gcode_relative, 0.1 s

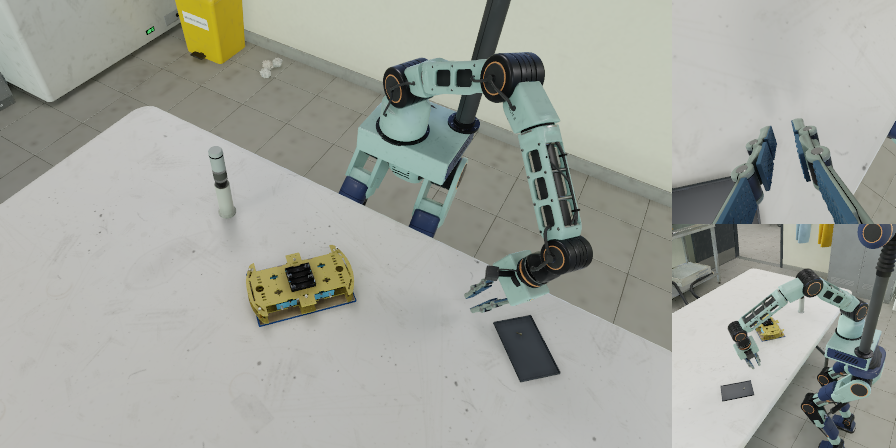R 383 380 827, 0 -38 -92, -59 -74 31, 22. Base. Camera 1087 396 1830, -55 -31 -77, -52 85 3

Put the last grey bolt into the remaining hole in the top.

G91 G1 X-1.4 Y14.3 Z-1.2 A2.8 B-1.6 C-5.3 S22.2
